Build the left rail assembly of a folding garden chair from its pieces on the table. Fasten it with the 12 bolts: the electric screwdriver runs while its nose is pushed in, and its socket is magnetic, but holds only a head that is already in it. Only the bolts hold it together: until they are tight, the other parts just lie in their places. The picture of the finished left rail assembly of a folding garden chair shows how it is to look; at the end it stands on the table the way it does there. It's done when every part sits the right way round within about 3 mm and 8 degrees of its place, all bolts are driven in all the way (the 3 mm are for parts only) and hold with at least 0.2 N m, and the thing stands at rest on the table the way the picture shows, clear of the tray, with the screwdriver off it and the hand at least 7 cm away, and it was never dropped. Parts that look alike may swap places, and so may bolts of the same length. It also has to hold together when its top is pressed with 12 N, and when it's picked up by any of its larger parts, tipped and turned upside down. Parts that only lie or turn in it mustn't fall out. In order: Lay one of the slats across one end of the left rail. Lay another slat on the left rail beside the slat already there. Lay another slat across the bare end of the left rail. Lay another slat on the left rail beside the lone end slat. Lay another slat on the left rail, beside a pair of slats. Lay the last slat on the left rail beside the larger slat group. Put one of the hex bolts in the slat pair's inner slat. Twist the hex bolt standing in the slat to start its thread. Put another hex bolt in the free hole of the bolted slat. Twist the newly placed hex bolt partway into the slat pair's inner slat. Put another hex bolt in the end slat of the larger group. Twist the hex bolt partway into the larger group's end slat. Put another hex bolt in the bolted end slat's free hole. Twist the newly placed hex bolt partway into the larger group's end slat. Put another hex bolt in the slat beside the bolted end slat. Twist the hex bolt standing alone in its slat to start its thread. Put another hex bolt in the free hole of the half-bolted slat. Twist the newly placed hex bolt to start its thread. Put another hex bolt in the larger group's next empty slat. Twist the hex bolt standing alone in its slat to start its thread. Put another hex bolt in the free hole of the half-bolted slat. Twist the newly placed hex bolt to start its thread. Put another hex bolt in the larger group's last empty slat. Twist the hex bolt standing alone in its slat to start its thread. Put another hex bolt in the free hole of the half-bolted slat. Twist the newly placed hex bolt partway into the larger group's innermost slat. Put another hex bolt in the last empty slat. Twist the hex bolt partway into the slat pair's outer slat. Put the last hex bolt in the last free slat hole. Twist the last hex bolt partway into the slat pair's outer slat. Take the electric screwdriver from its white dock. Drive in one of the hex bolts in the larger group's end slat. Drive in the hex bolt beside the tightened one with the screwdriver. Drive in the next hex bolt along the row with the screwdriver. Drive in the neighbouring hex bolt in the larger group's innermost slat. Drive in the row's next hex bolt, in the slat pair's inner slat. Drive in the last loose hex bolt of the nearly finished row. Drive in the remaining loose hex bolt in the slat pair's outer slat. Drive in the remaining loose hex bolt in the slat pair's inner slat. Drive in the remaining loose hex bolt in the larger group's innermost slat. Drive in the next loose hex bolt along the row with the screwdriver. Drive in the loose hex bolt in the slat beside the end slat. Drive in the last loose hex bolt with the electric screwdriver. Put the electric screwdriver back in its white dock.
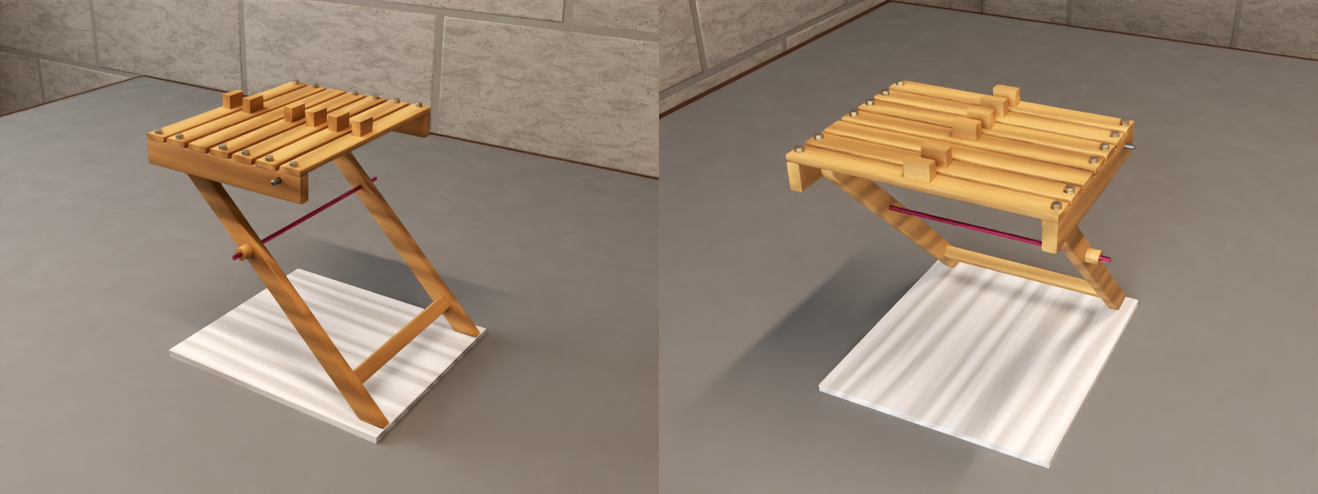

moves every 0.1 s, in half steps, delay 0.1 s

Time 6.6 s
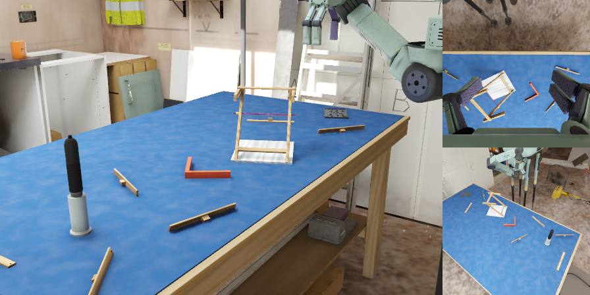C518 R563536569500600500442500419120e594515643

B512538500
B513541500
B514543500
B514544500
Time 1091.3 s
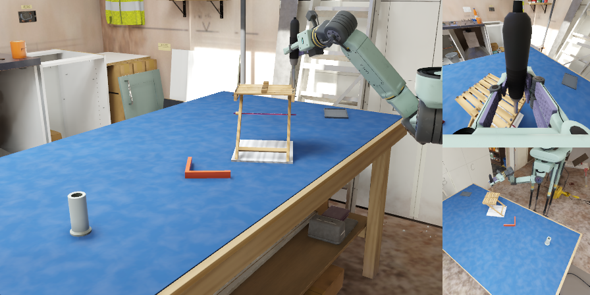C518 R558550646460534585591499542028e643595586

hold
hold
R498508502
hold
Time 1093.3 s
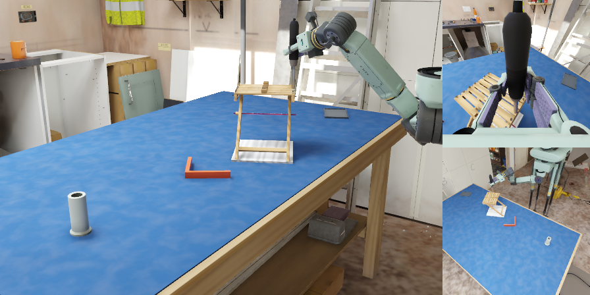C518 R557551646461534586591498542028e643595586

R494510502
hold
hold
R496510500
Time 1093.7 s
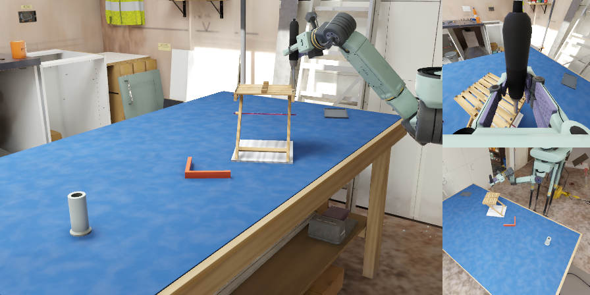C518 R557551646461534585591498542028e643595586

hold
hold
hold
R496510502
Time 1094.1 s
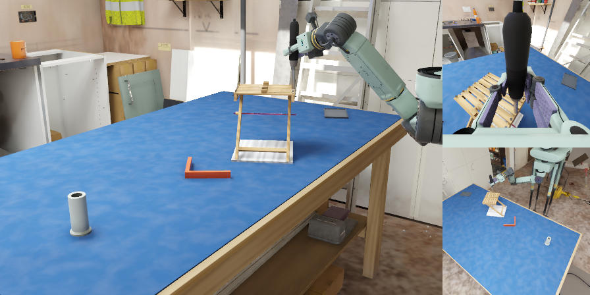C518 R557551646461534586591498542028e643596586

hold
hold
R494510500
hold
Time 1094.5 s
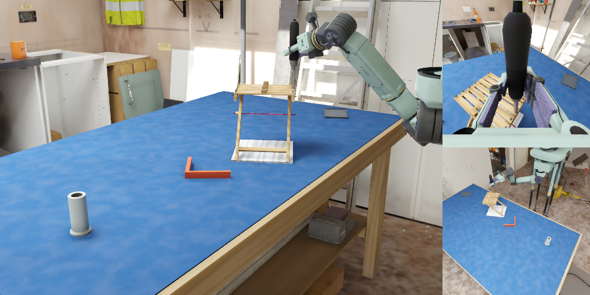C518 R557551646461534585591498542028e643596586

hold
Re456542496
hold
hold
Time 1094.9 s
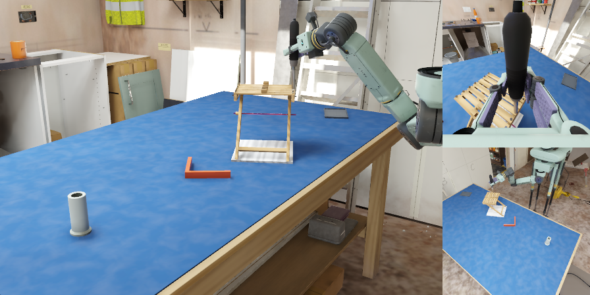C518 R557551646461534585591498542028e638600586

hold
hold
hold
hold
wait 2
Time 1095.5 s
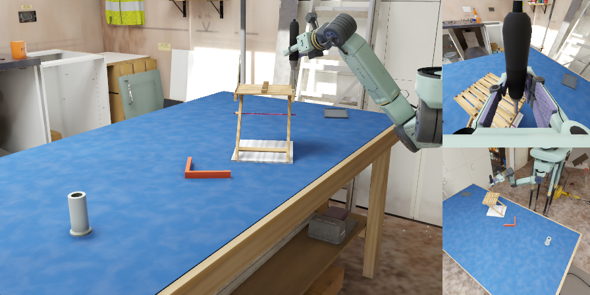C518 R557551646461534586591498542028e638600586

hold
hold
hold
hold
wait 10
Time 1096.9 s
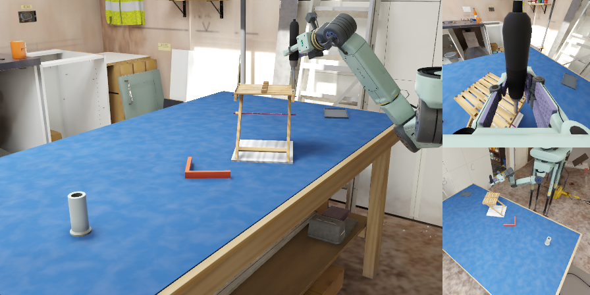C518 R557551646461534586591498542028e638600586

hold
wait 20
R494508502498500500500
R494502504496500496500
R490498506496500492500
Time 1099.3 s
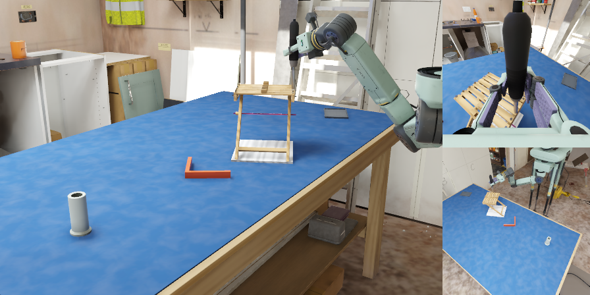C518 R557551646461534586591498542028e637599586

R484502504496500486500
R476506504498500480500
R472506504498500476500
R468506504496500472500
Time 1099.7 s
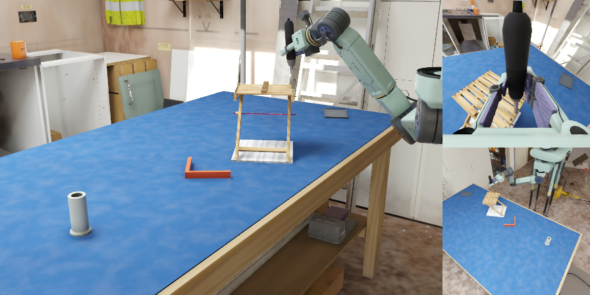C518 R553551646466541585590488542028e634591589

R468506506496500472500
R470506504496498474500
R474504504498498478500
R480502502500500482500
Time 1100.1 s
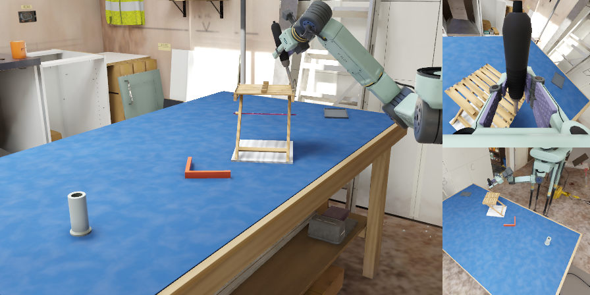C518 R547552648475550583586471543028e628582592

R490498500
R498494500500500498500
R502488500
R504484502500500502500
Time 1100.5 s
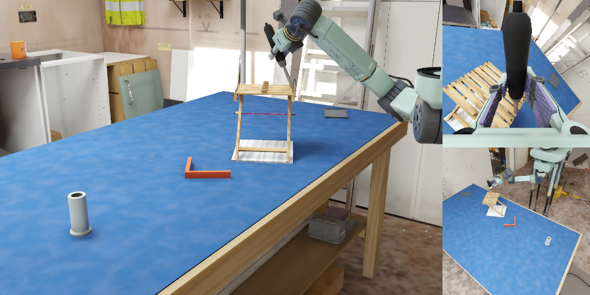C518 R545552648478552583584466543028e627580593

R512482508502500510500
R522480516502500518500
R532480524504500526500
R538480528504500534500
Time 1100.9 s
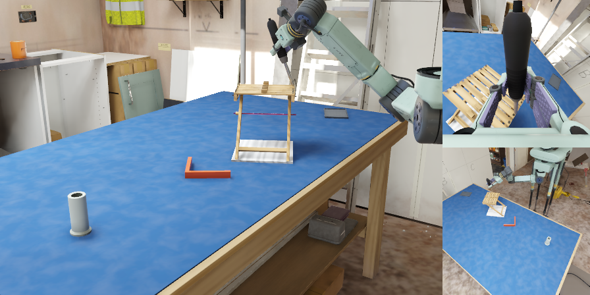C518 R548549650475550583586472543028e628580592

R540480530506500536500
R540482530506500534500
R532484524504500526500
R522488516502500518500
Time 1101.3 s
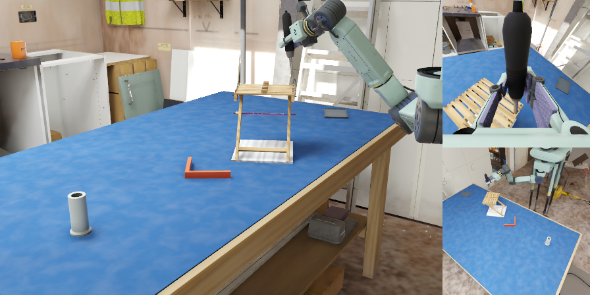C518 R556545656464539585590492542028e635589590

R510494508502500510500
hold
hold
hold
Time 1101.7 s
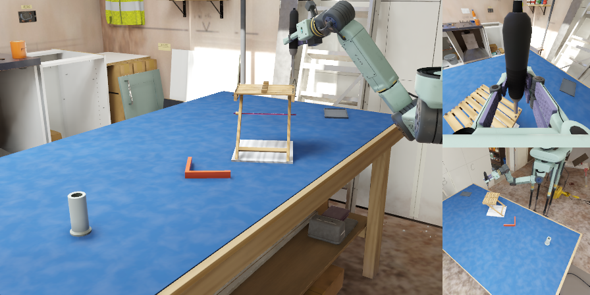C518 R558543658460535585591499542028e637593589

Re524480500
hold
hold
hold
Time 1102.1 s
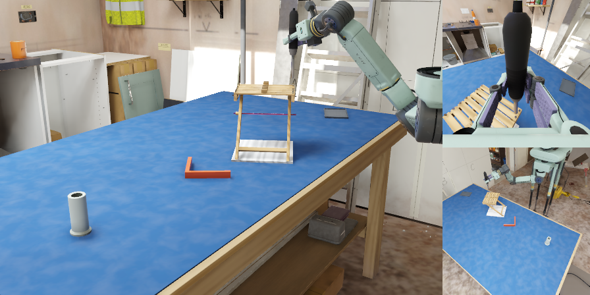C518 R558543658461534585591499542028e640590589

hold
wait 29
R500500498
R502502498
R502506498
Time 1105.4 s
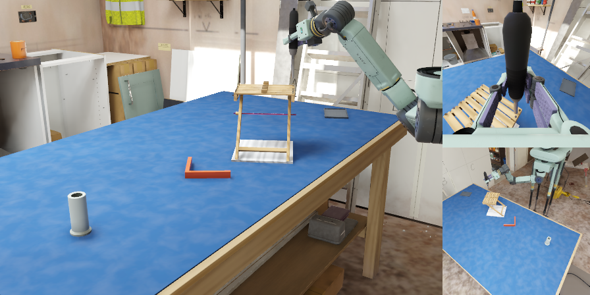C518 R558544658460535585591499542028e640591588

R502508496500502500500
R500510496
R502508496
R502508498
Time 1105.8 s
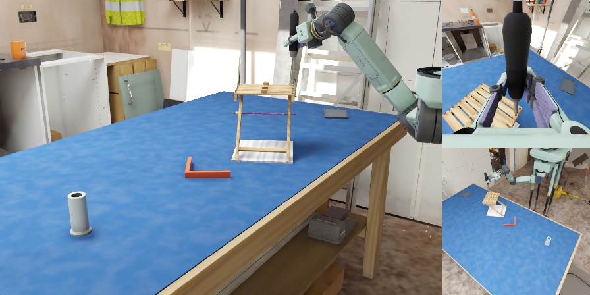C518 R559545657461535585591499542028e640592588

R502508498
R500510498
R500508498
R500508500
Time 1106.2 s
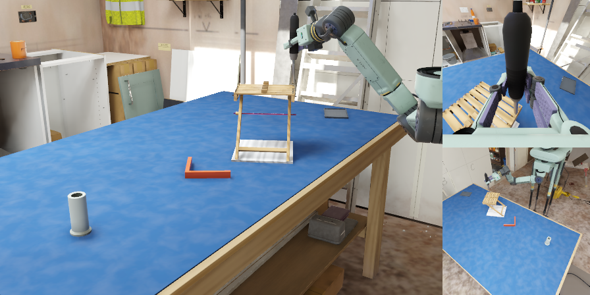C518 R559548657461535585591499542028e640594587

R502508500
R502508500
R500512500
hold
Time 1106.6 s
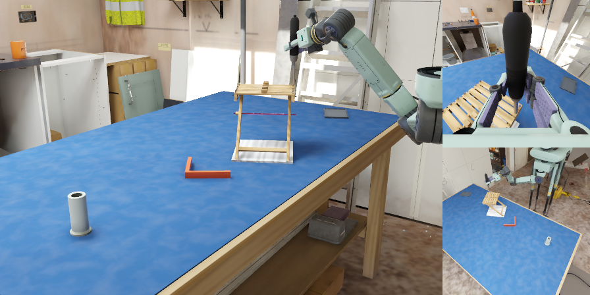C518 R559549657461534586591499542028e641595587

R498510500498500498500
hold
hold
R500508502
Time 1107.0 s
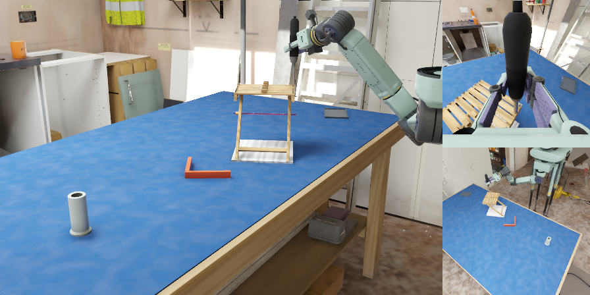C518 R559550657461534586591499541028e641596587

R500510502
hold
hold
R498510500
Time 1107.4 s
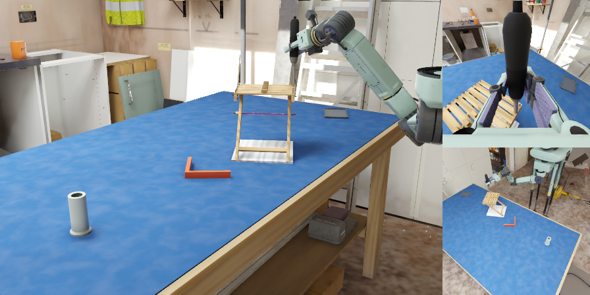C518 R559550657461534586591499542028e641596586

hold
hold
R498510500
hold
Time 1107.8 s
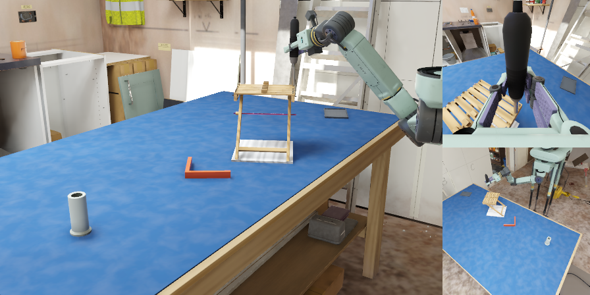C518 R559550657461534586591499541028e641596586

R498510500
R496510500
hold
R496510498
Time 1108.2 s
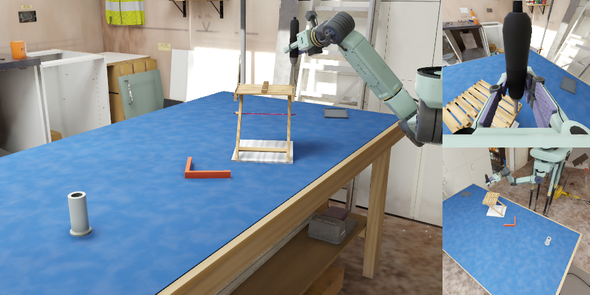C518 R559550657462533586591498541028e641596586

R496510498
hold
hold
R496512498
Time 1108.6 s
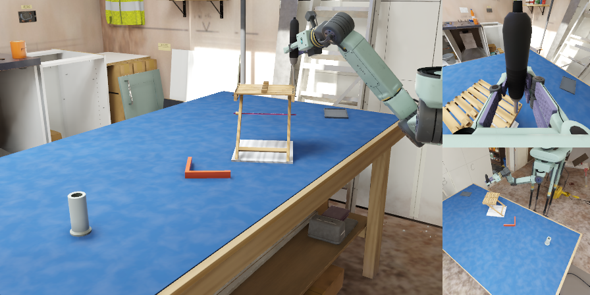C518 R559550656462533586591498541028e641597586

hold
R496510500
R496510500
hold
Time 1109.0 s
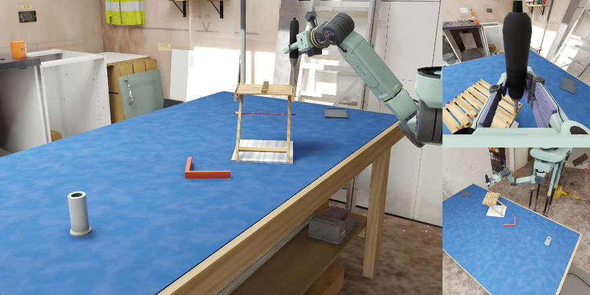C518 R559551657462533586591498541028e641597586

hold
hold
hold
R496512498
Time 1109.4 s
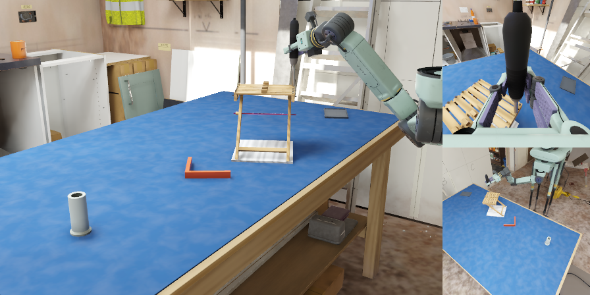C518 R559551656462533586591498541028e641597586

hold
hold
hold
hold
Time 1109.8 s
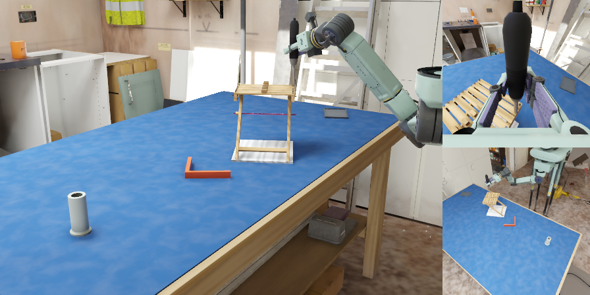C518 R559551656462533586591498541028e641597586

hold
hold
R496512500
hold
